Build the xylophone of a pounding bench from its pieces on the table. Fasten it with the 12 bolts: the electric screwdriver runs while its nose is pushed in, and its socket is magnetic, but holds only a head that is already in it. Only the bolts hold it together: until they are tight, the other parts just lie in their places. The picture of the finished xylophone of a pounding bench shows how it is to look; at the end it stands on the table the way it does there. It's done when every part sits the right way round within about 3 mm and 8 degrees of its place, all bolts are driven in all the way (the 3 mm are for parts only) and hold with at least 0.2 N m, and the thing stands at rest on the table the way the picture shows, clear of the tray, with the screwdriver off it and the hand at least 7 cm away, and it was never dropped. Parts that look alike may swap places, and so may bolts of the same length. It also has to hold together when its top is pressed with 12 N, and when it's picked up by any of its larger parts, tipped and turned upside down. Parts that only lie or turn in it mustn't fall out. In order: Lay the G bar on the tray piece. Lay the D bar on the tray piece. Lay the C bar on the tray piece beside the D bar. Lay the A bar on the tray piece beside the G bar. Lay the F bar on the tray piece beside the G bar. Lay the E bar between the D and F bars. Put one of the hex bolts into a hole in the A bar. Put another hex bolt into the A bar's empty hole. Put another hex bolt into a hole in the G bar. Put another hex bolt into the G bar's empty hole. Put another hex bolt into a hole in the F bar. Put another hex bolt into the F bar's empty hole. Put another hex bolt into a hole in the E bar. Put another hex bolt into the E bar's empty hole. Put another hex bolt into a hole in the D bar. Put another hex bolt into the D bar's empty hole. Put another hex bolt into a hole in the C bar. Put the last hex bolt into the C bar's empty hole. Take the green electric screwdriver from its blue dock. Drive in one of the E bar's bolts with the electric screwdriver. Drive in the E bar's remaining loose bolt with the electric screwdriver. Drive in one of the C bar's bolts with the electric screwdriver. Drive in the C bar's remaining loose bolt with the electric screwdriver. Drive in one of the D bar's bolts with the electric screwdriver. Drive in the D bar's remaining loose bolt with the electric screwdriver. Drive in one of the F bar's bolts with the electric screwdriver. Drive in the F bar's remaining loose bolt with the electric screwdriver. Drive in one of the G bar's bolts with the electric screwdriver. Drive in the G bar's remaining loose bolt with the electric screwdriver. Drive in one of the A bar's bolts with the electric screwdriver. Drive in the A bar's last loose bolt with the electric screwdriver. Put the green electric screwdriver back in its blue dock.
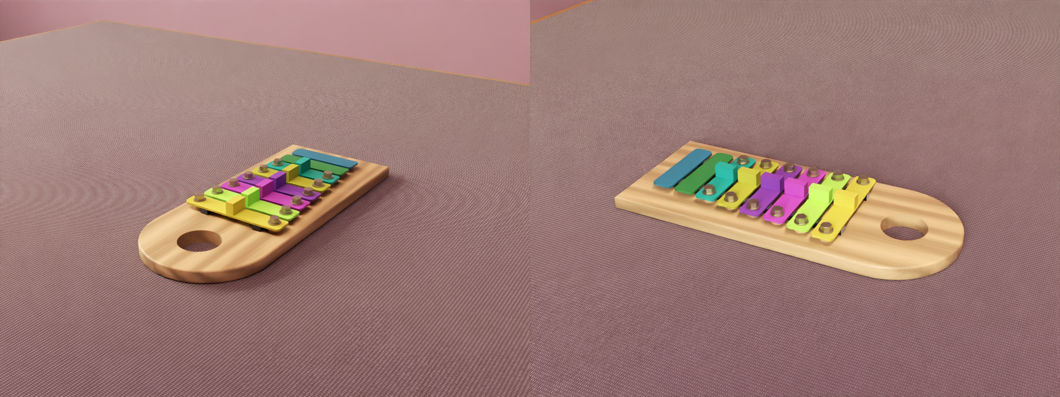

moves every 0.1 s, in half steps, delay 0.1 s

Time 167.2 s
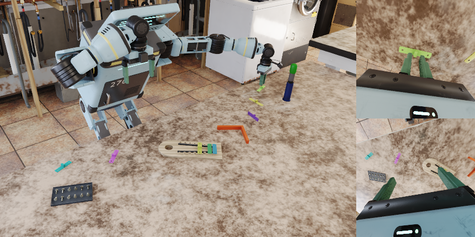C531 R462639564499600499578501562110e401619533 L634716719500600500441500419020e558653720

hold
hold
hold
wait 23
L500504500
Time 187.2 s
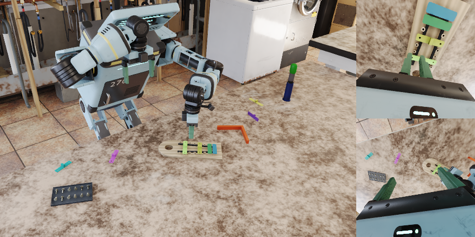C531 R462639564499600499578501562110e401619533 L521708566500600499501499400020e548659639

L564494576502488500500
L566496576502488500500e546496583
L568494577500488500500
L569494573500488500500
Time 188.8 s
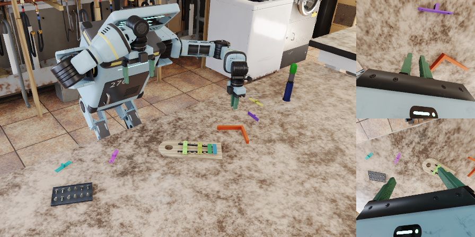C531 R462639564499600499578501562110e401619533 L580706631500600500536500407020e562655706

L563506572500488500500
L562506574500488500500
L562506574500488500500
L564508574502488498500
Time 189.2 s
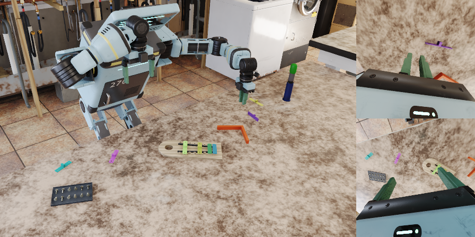C531 R462639564499600499578501562110e401619533 L593707646499600499545500411020e559653716

L564510574502488498500e489488529
L567510572500488500500
L567512572500488500500
L561516569500490500500
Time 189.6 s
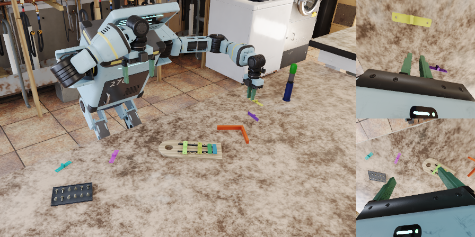C531 R462639564499600499578501562110e401619533 L607710662499600500552501415020e557652721

L553516560500490498500
L540520548500492498500
L529524533500494498500
L515524519
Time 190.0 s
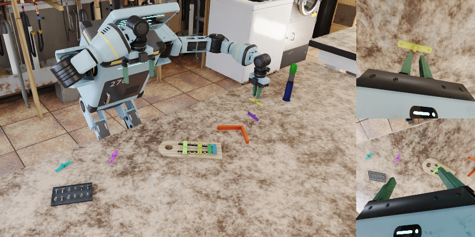C531 R462639564499600499578501562110e401619533 L616714673500600500557500418020e557653722

L505520507
L502512500
hold
hold
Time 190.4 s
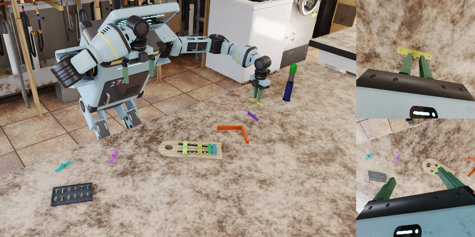C531 R462639564499600499578501562110e401619533 L617717674500600500558500418020e557653721

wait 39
L500502500
L500506500
L500512498
L500516498
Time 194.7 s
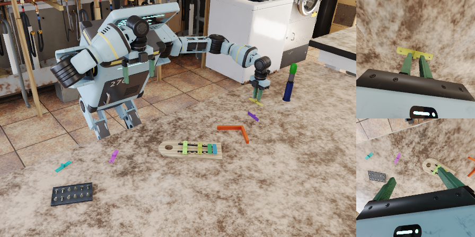C531 R462639564499600499578501562110e401619533 L617718674500600500558500418020e557654721

L500518500
L500516502
hold
L500504500
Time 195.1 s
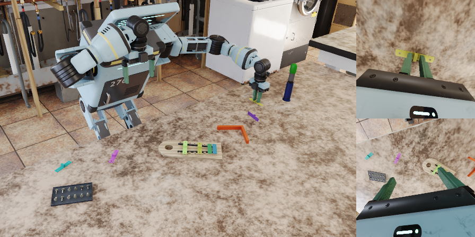C531 R462639564499600499578501562110e401619533 L617721674500600500558500418020e557654721

L500500498500500500480
L500500500
hold
hold
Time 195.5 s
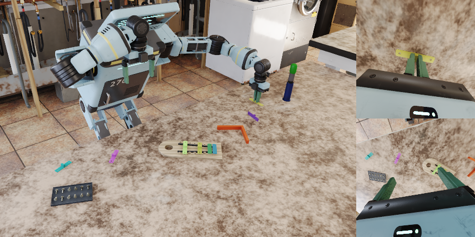C531 R462639564499600499578501562110e401619533 L617721674500600500558500418007e557654721

L500500500
L500494500
L500488500
L500476498
L496466497
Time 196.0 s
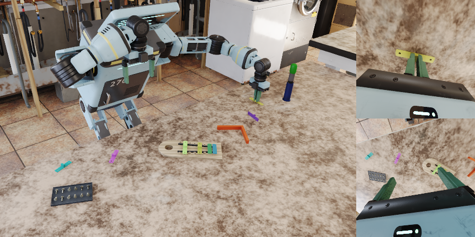C531 R462639564499600499578501562110e401619533 L617719674500600500558500418007e557654721

L488462488500502500500
L475464477500506502500
L462472459500508502500
L449478444500508500500
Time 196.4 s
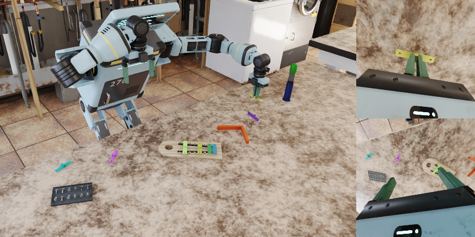C531 R462639564499600499578501562110e401619533 L612711669500600500555500416007e557652722

L438482435500510500500
L434484434500512500500e506496489
L433488430500512502500
L431490429500512502500
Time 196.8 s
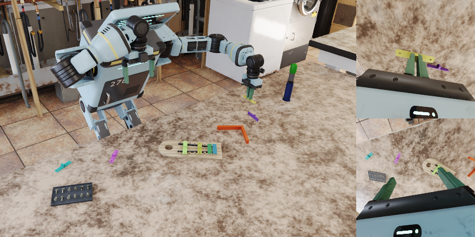C531 R462639564499600499578501562110e401619533 L598708654500600500548500412007e558652720

L433492430500512500500
L433490428500512500500
L433492428500510502500e516502456
L433494428500510502500
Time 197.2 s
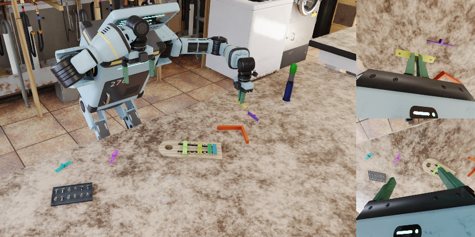C531 R462639564499600499578501562110e401619533 L584706639500600500540500408007e561653712

L434492426500512500500
L434490426500512500500
L433494430500512500500
L431496431500512500500
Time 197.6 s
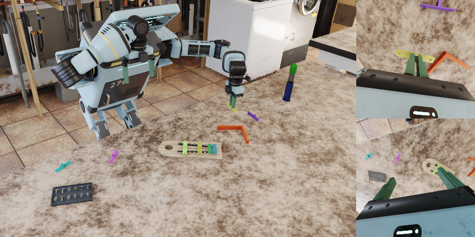C531 R462639564499600499578501562110e401620533 L570705623500600500532500405007e564655699

L429496431500512500500
L427498429498512502500e502504427
L429498427498512502500
L431500427500512500500
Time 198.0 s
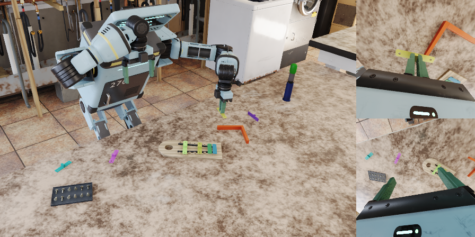C531 R462639564499600499578501562110e401619533 L554704608499600500523500403007e564657684

L433500430500510500500
L433500430500510500500
L433500428500512500500e480500415
L433502428500512500500
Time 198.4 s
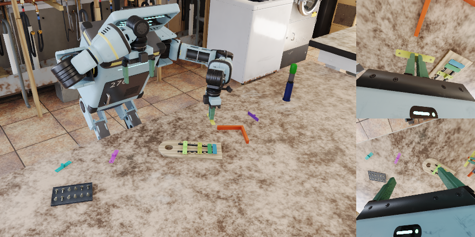C531 R462639564499600499578501562110e401619533 L540704592500600501515501401007e561658665

L433504428498512500500
L431506427498512500500
L432504425498512500500
L432504425500512500500e453496419
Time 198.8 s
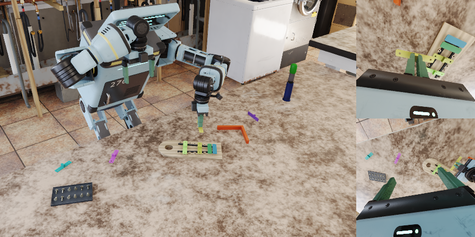C531 R462639564499600499578501562110e401619533 L525705576500600500506500400007e554659647

L433508428500510500500
L435510430498510500500
L440514437498510500500
L447514444498510500500
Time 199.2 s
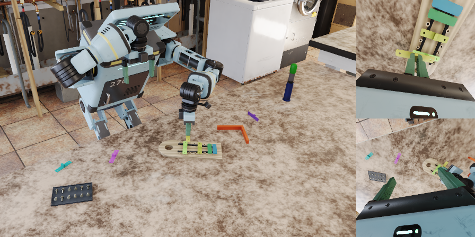C531 R462639564499600499578501562110e401619533 L511707561500600500499500400007e542659631

L460518459
L478520476500504500500e477502478
L490520490
L496516497
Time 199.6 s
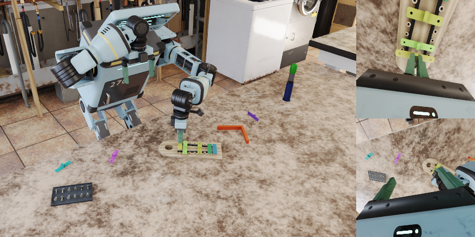C531 R462639564499600499578501562110e401619533 L506711555500600501495501400007e536660625

L500510500
hold
hold
hold
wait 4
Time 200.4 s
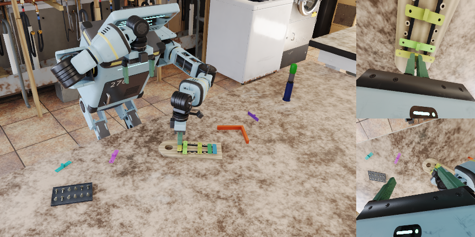C531 R462639564499600499578501562110e401619533 L506713555500600500495500400007e536661625

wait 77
L502504500
L502510500502500500500
L502514500
L500514500
L500514500
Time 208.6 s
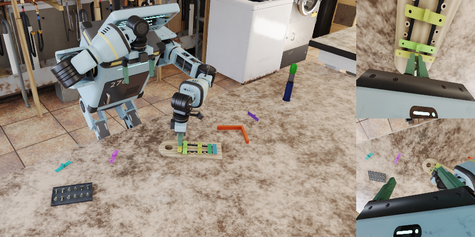C531 R462639564499600499578501562110e401619533 L506715555500600501495501400007e535662625

L500510500
L502508500
L502504500500500500514
L500502500500500500507
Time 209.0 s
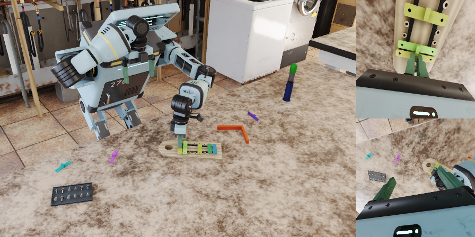C531 R462639564499600499578501562110e401619533 L506717555500600501495501400007e535663626

L500502500
hold
hold
L500494500
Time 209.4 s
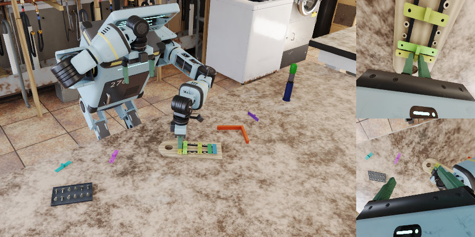C531 R462639564499600499578501562110e401619533 L506717555500600501495501400014e535663626

L500486500
L500476500
L500468502
L500464502
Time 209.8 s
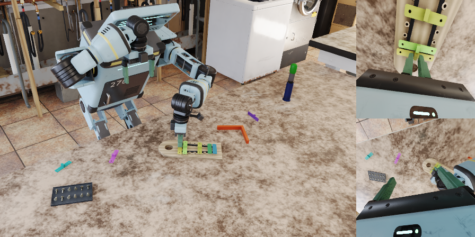C531 R462639564499600499578501562110e401619533 L506714555500600501495501400014e536661625

L500462500
L498468498
L498476498
L500488500
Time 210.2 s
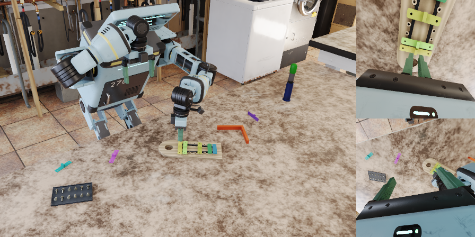C531 R462639564499600499578501562110e401619533 L506706555500600501495501400014e536658625

hold
hold
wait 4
L500498500
hold
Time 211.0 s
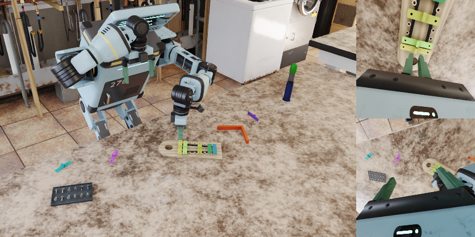C531 R462639564499600499578501562110e401619533 L506705555500600501495501400014e536658625

B500504500
B500510500
B500518500
B500525500
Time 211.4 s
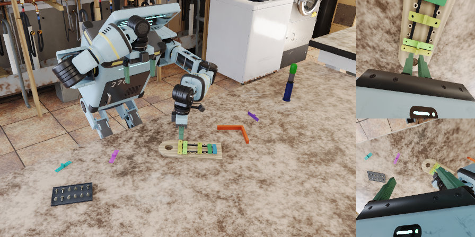C531 R464639566500600499578501562110e404619535 L509705557500600501495501400014e539658627

B500529501
B500532501
B500533500
B500533500
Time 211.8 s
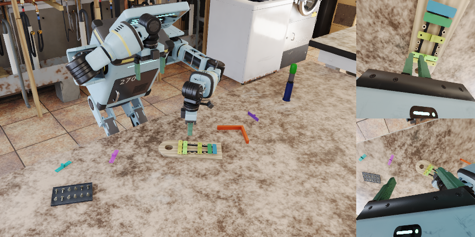C531 R475639574499600499578501562110e415619544 L520705566500600501495501400014e550658636

B500530500
B500526501
B500520500
B500513500
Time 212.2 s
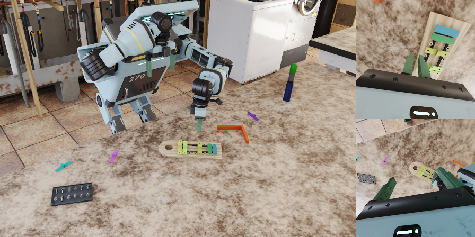C531 R485639582499600499578501562110e424619551 L529705573500600501495501400014e559658643

B500506500
hold
hold
hold
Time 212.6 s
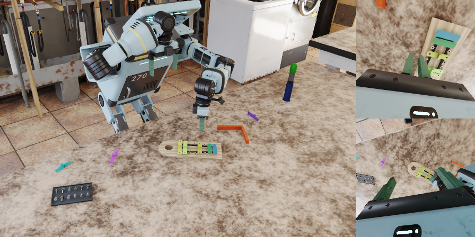C531 R486639583499600499578501562110e425619552 L530705574500600501495501400014e560658644

hold
hold
hold
hold
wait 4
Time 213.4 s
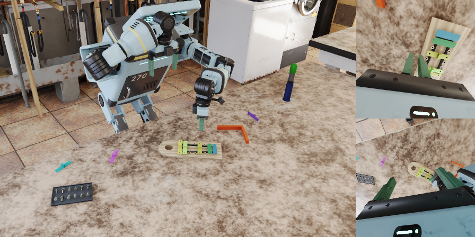C531 R486639583499600499578501562110e425619552 L530705574500600501495501400014e560658644

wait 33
R500500500500500500460
R494504497500504500460 L509496508
R487508494500510500460e478492498 L520492516
R478516486500518500460e458488497 L536486529
R469522480500526500460e444486496 L548480539
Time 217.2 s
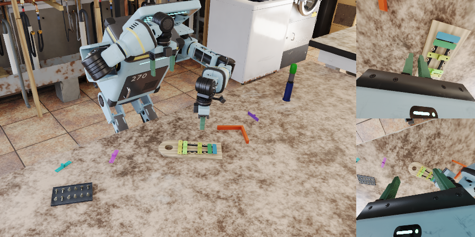C531 R484641582499600499581501558072e420618551 L533704576500600501495501400014e564657647

R462528475500532500460e434490495 L561478549
R456530472500534500470 L569480557
R452532471500536500500 L573484561500500500500
R452534471500538500500 L575486562
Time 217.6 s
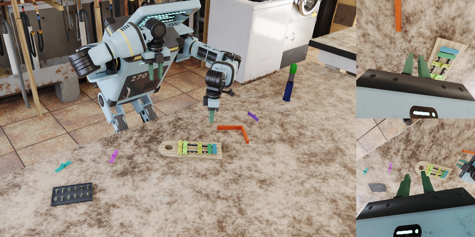C531 R475647576499600499593501537020e407619549 L546700587500600501495501400014e574656660

R454532472500536500500 L573486559
R454532472500536500500e439518500 L573488557
R454532472500536500500 L575492558500500500500e532490571
R452530473500536500500 L577496560
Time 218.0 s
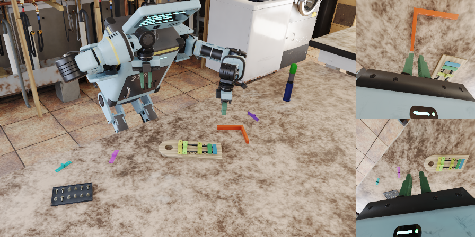C531 R465654570499600499599501510020e394623549 L562697600500600501495501400014e582655676

R452532473500536500500 L573500557
R452534473500538500500 L565508556
R454532472500538500500 L555506546
R454532472500536500500 L543504536
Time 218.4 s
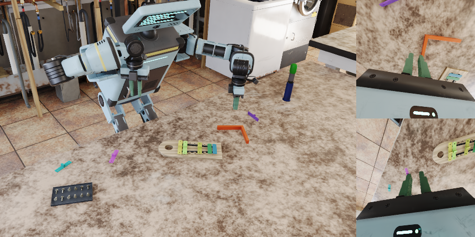C531 R455661564500600499598500482020e381629550 L577697613500600500495500400014e586655689

R454534474500536500500 L525500521
R454534474500536500500
R454534474500536500500
R452532471500536500500
